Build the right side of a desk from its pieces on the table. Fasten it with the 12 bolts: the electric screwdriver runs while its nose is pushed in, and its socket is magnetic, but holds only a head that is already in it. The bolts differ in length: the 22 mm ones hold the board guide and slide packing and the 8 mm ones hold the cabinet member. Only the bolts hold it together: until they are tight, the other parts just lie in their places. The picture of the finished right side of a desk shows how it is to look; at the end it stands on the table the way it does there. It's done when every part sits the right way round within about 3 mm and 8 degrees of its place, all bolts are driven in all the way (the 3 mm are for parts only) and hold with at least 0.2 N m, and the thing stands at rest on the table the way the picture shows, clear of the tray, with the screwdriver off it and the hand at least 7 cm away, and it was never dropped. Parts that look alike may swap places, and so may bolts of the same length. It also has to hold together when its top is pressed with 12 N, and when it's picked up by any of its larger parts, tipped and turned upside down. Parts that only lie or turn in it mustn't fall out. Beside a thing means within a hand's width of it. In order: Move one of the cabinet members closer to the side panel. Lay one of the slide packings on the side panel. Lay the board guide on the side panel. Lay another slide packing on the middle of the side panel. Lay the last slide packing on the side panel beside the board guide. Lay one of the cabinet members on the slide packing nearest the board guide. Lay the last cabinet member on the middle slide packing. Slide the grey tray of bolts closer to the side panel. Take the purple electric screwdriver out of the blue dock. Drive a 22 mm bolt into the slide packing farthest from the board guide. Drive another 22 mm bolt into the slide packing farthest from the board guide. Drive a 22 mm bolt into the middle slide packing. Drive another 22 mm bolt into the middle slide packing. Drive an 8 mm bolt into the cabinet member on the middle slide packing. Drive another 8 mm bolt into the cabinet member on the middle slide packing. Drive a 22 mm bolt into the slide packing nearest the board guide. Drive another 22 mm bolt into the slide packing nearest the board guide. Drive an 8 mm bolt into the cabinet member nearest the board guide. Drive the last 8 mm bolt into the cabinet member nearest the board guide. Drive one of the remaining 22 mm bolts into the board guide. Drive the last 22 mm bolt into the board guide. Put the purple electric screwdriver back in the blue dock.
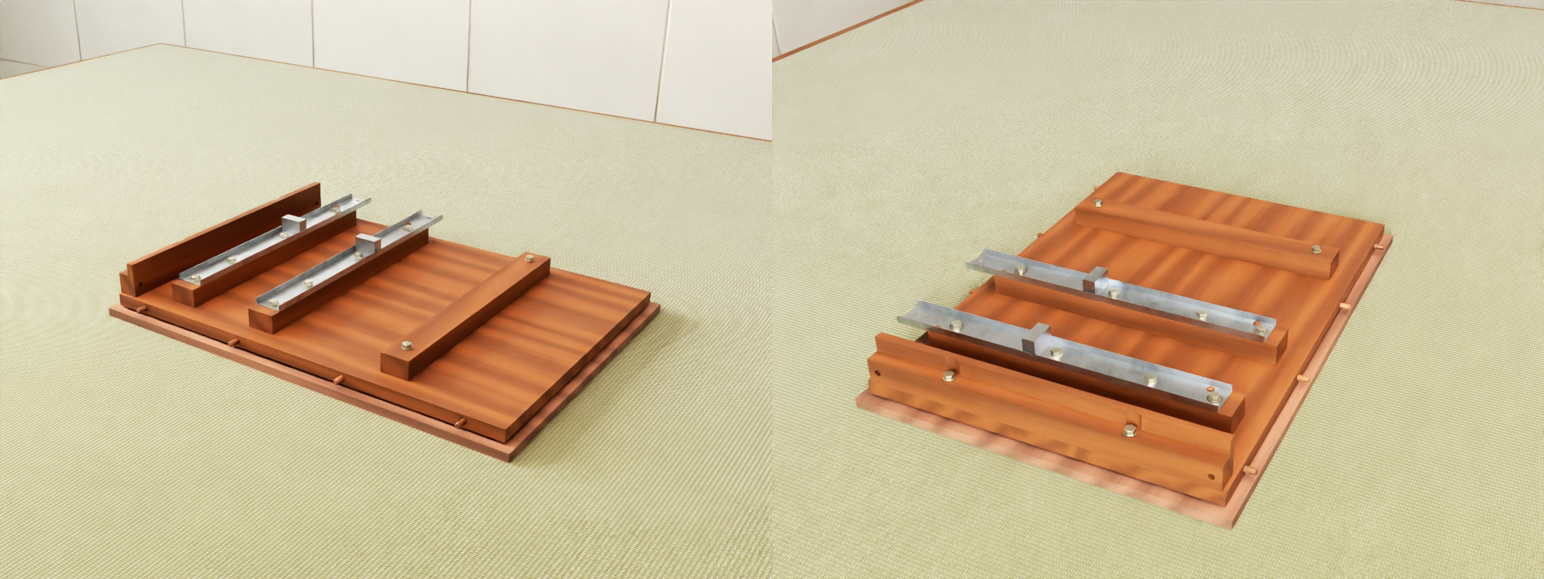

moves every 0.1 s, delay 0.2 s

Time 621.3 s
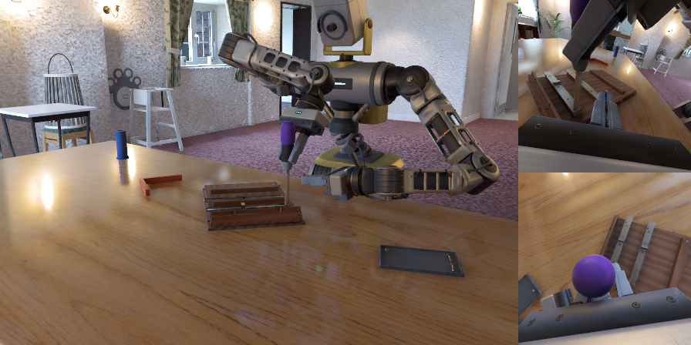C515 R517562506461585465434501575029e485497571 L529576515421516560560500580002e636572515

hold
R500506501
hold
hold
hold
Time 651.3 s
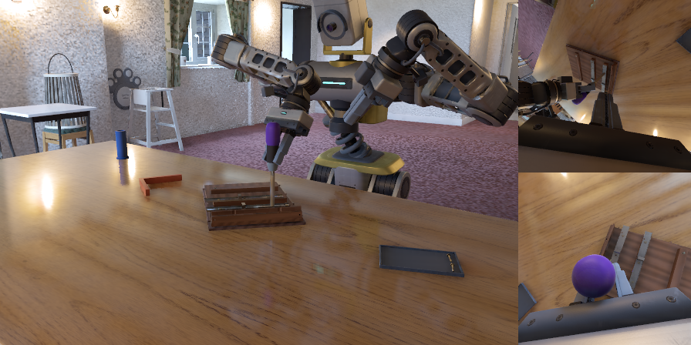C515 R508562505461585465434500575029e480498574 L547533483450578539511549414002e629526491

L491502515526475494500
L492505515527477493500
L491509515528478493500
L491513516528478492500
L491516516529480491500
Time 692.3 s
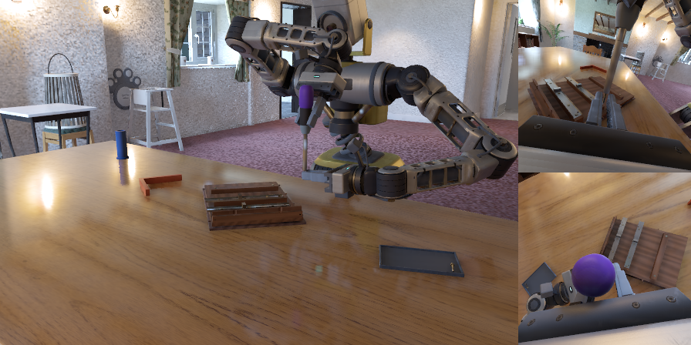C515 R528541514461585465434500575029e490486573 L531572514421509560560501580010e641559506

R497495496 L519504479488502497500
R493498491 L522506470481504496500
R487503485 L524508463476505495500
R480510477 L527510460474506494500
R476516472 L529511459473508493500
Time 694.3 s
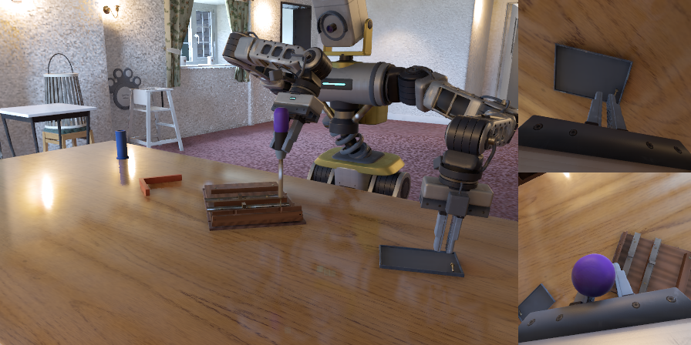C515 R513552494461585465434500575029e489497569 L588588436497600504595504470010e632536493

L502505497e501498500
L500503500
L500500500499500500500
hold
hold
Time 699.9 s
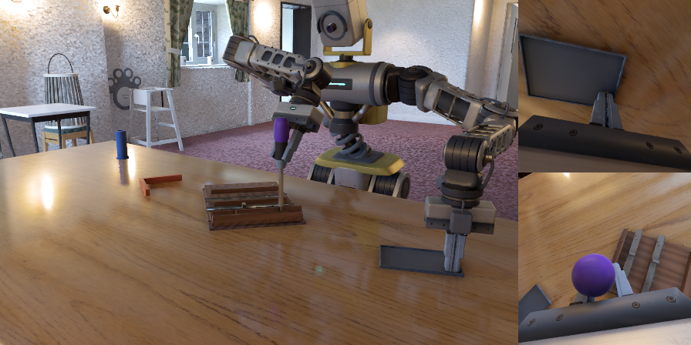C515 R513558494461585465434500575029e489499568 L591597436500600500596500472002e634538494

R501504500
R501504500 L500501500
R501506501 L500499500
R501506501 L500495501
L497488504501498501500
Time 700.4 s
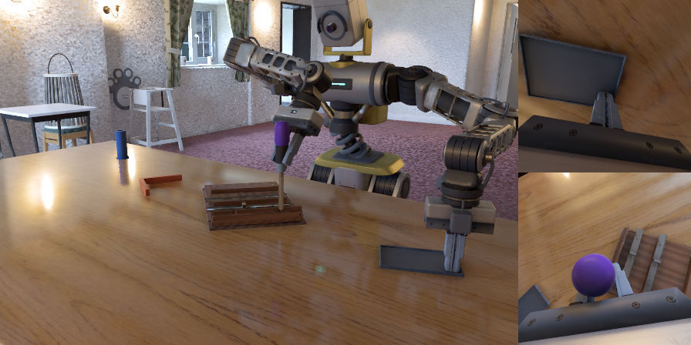C515 R513560494460585465434500575029e489500567 L591597437500600500596500472002e634538494

R500505501 L493485509504496504500
R501505501 L487486516507493507500
L481489523510489510500
R501505500 L474491532514485512500
L470493537517483514500
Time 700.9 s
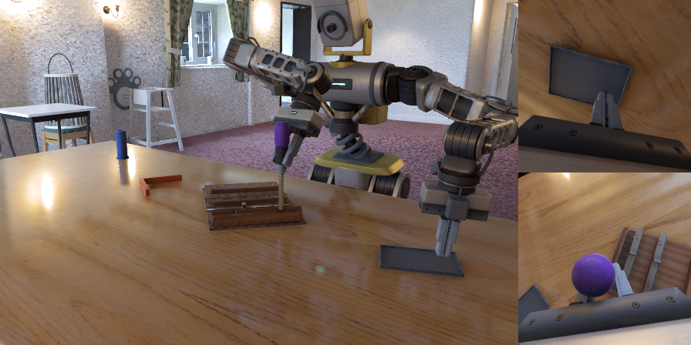C515 R513560494460584465434500575029e489500567 L585590444489599508598512483002e636537495

R500505501 L468493540518483514500
L468493541520483514500e512504506
L467493542521484513500
L466493542522485512500
R500505500 L468493542522486511500
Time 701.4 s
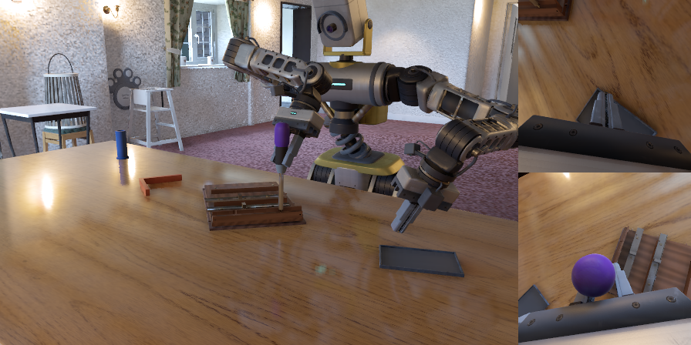C515 R513560494460584464434500575029e489501568 L568586465459585532591535522002e642540498

R500506501 L469493541523486511500
L469493540524488510500
L470493539524489509500
L470492538524490508500
L470492538525492508500
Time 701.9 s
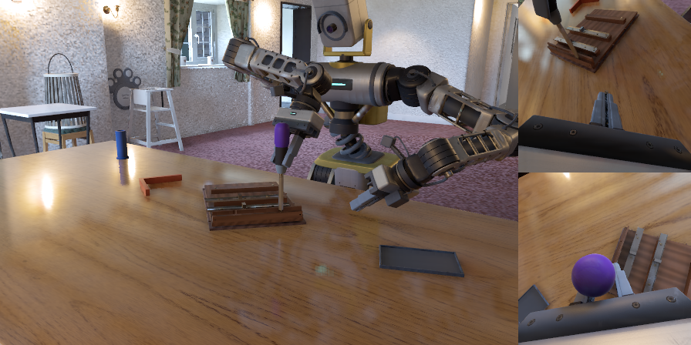C515 R513561494460584464434501575029e489501568 L551582488435557551574533558002e645547502

L469493539525493507500e495516505
L470494538524494507500
R501505500 L473494535522495506500
L478494530520497505500
L484495522515498504500
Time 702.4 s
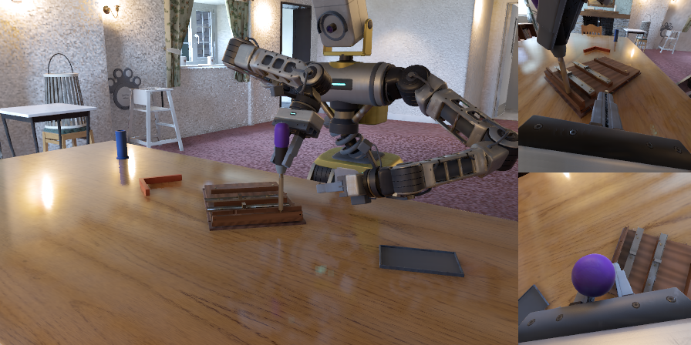C515 R513561494460585464434500575029e489501568 L535578509423522560562511577002e642556505

L489496514509498502500
L494497507505499501500
R500505501 L498498502
hold
hold
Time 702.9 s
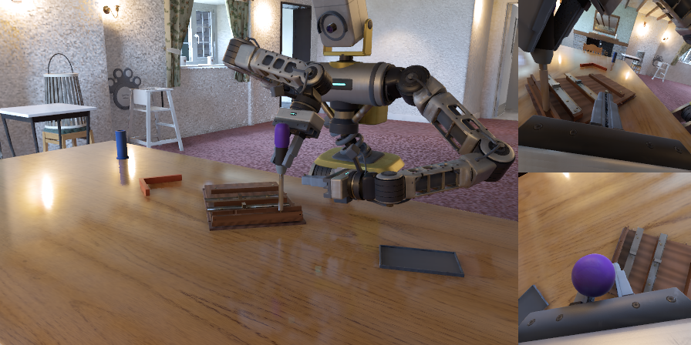C515 R513561494460585464434500575029e489501567 L529576516421508560560500580002e640561507

L500500500
R501505501
R501506501
hold
R500506500
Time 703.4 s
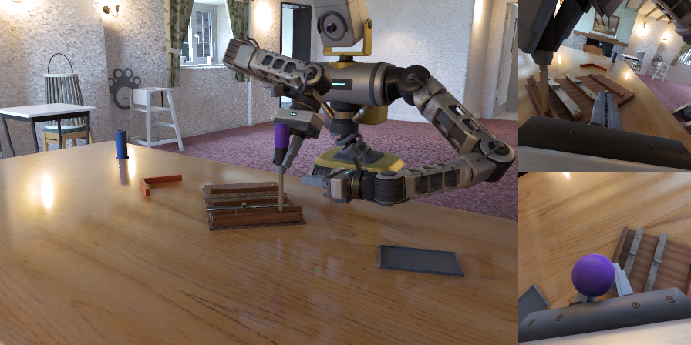C515 R513561494460584464434500575029e489501568 L529575516421508560560500580002e640561507

hold
hold
hold
R500505501
hold
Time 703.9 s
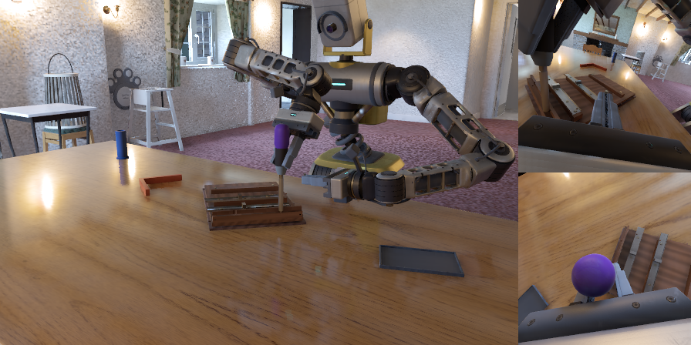C515 R513561494460585465434500575029e489501567 L529575516421508560560500580002e640561507

R500506501
hold
hold
R500506501
hold
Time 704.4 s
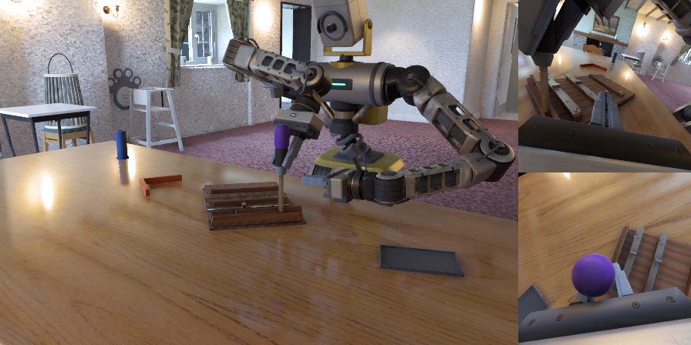C515 R513562494460585464434501575029e488501568 L529575516421508560560500580002e640561507

hold
hold
R500506501
hold
hold
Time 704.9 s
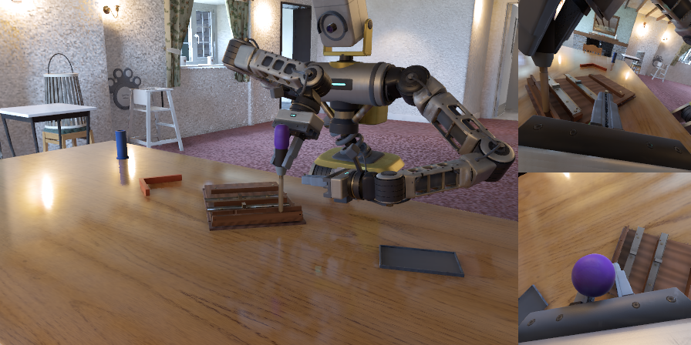C515 R513562495460584464434501575029e488501568 L529575516421508560560500580002e640561507

hold
hold
hold
hold
hold
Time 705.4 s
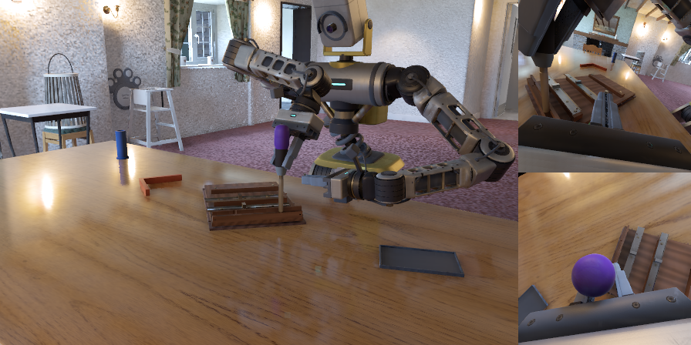C515 R513562495460584464434501575029e488501568 L529575516421508560560500580002e640561507

hold
hold
hold
R500505501
hold
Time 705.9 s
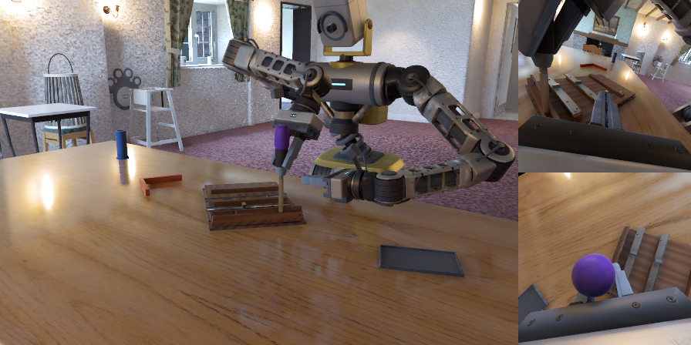C515 R513562494460584464433501574029e488501568 L529575516421508560560500580002e640561507

hold
hold
hold
hold
hold
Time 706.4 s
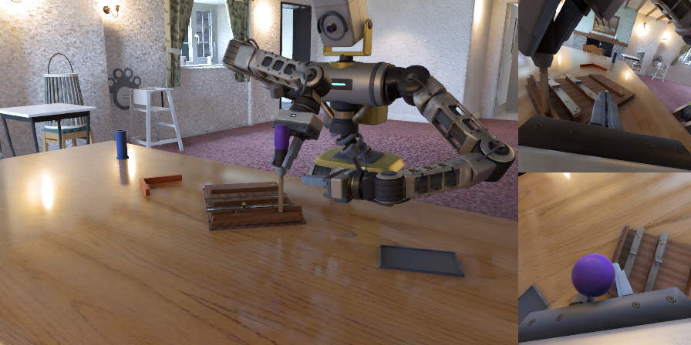C515 R513562494460585464434501575029e488501567 L529575516421508560560500580002e640561507

hold
hold
hold
hold
hold
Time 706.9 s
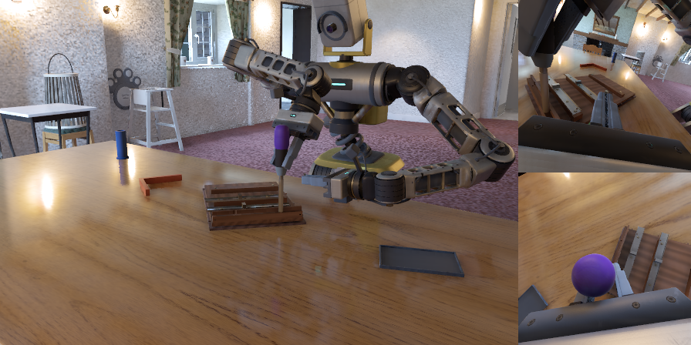C515 R513562494460585464434501575029e488501567 L529575516421508560560500580002e640561507

hold
hold
hold
hold
hold
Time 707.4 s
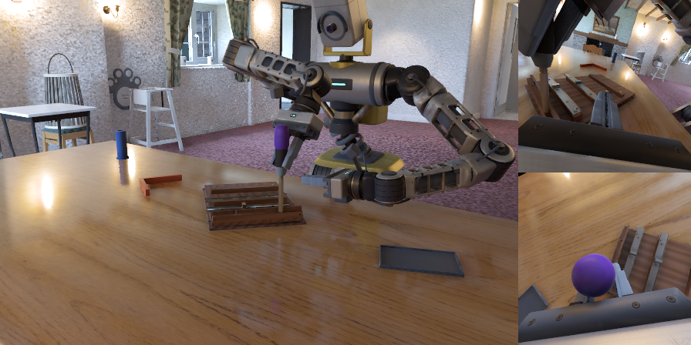C515 R513562494460585464434501575029e488501567 L529575516421508560560500580002e640561507

hold
hold
hold
hold
hold
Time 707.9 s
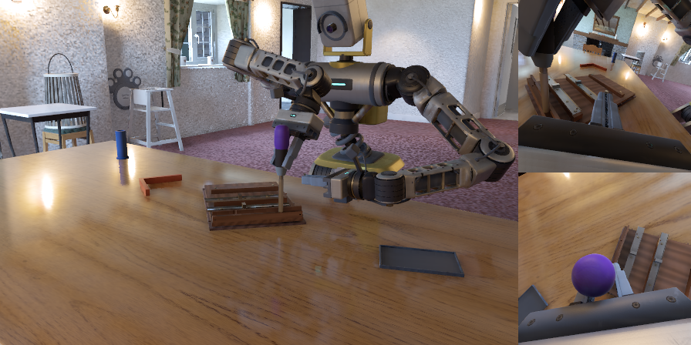C515 R513562494460585464434501575029e488501567 L529575516421508560560500580002e640561507

hold
hold
hold
hold
hold
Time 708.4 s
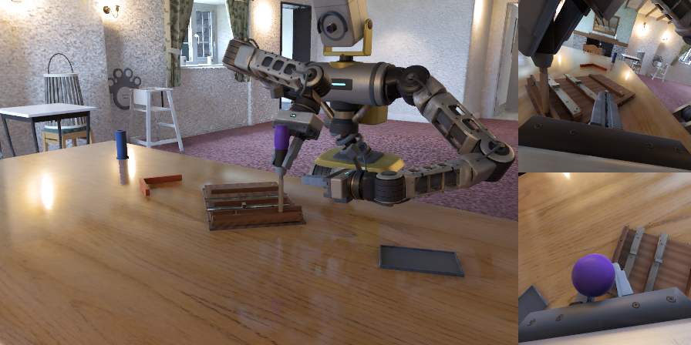C515 R513562494460585464434501575029e488501567 L529575516421508560560500580002e640561507

hold
hold
hold
hold
hold
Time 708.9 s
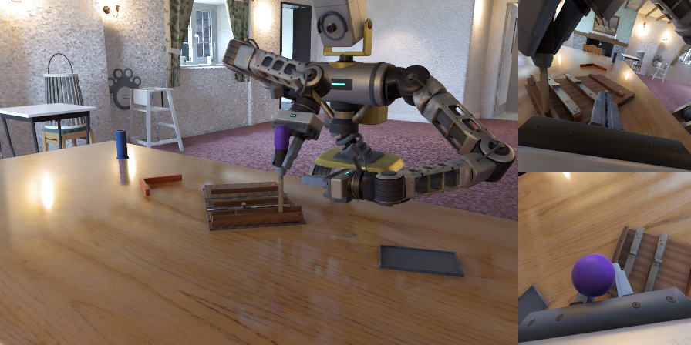C515 R513562494460585464434501575029e488501567 L529575516421508560560500580002e640561507

hold
hold
hold
hold
hold
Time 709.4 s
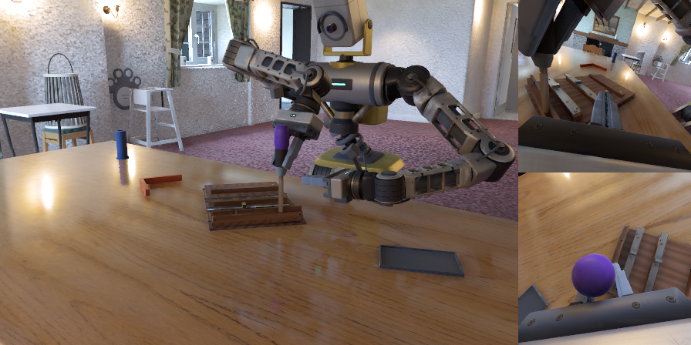C515 R513562494460585464434501575029e488501567 L529575516421508560560500580002e640561507

hold
hold
hold
hold
hold
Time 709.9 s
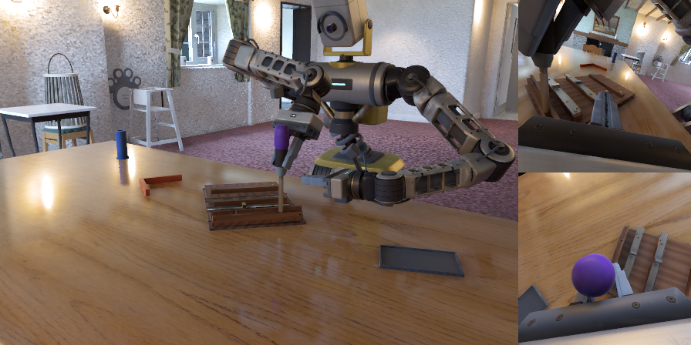C515 R513562494460585464434501575029e488501567 L529575516421508560560500580002e640561507

hold
hold
hold
R501498501
R502482500e503488502
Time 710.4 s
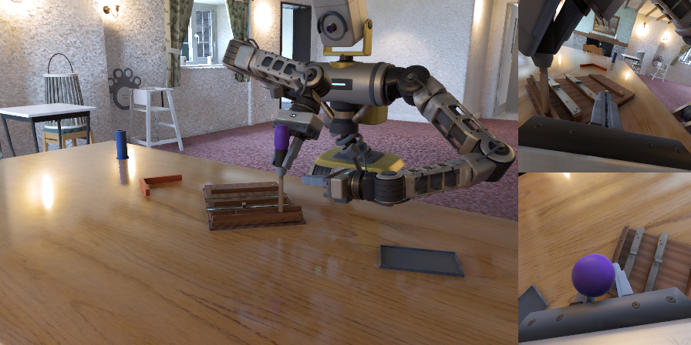C515 R513562494460585464434501575029e488501567 L529575516421508560560500580002e640561507

R502474501
R503475503
R505483508
R510482514
R516478522
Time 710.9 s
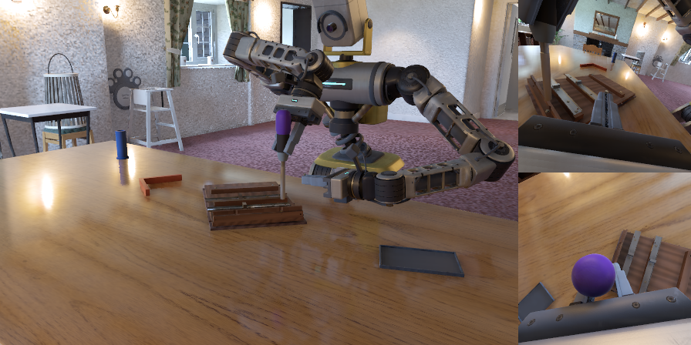C515 R515552496461585465434500575029e489496569 L529576516421508560560500580002e640561507

R521475528e502480509
R523477529
R522483527
R517490522
R511495515
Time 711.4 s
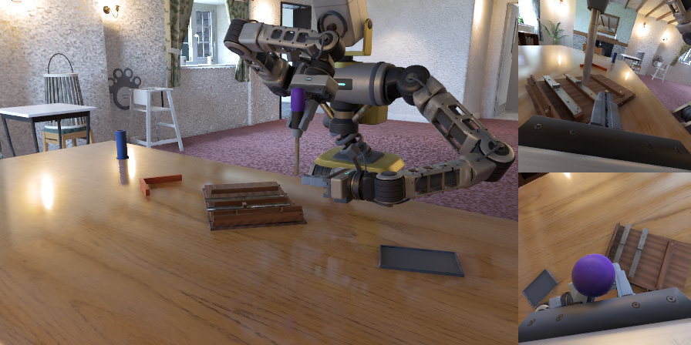C515 R525541510461585465434500575029e490487573 L529575516421508560560500580002e640561507

R506499508
R502502504
R500503501
hold
hold
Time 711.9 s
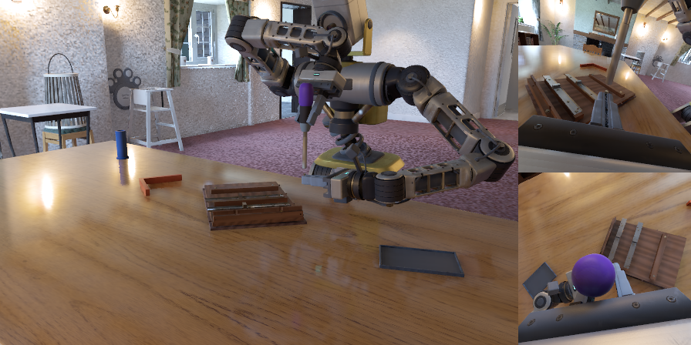C515 R528540514461585465434500575029e490486573 L529575516421508560560500580002e640561507

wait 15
L500498500
L500496501
L500496500
L500496499
L499496499
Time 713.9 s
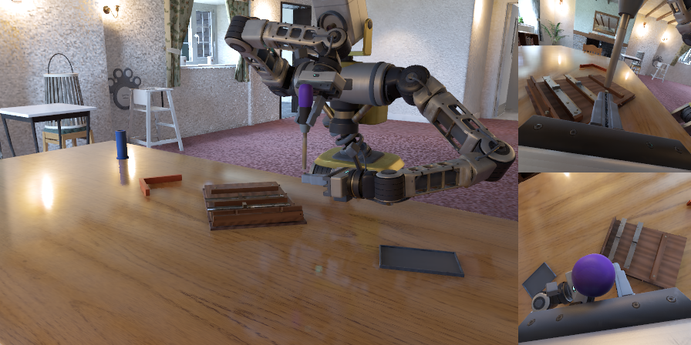C515 R528540514461585465434500575029e490486573 L529574516421508560560500580002e640561507

L499497500
L500498500
hold
L500498500
L500498501
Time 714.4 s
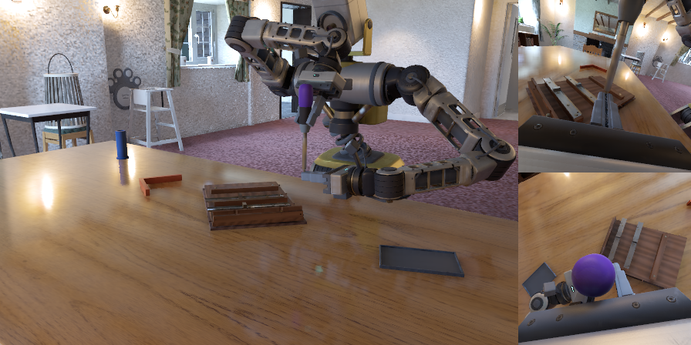C515 R528540514461585465434500575029e490486573 L529573515421508560560500580002e640560507

L500498501
L500498501
L500497500
L500496500
L499496500
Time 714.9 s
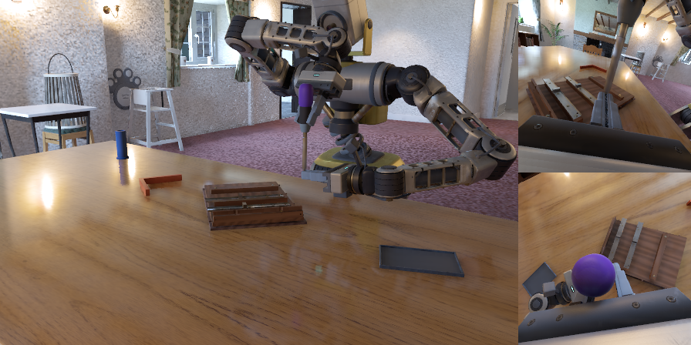C515 R528540514461585465434500575029e490486573 L529572516421509560560500580002e640560507

L499495501
hold
L500496500
L500496500
L500495500
